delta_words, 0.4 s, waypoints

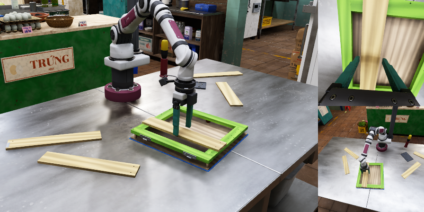R 92 502 976, 0 100 0, 61 0 79, 67. Camera 559, 1 40 92, 100 -2 0

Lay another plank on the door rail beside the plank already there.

R right 29 up 29 away 55 cw 6 open 9
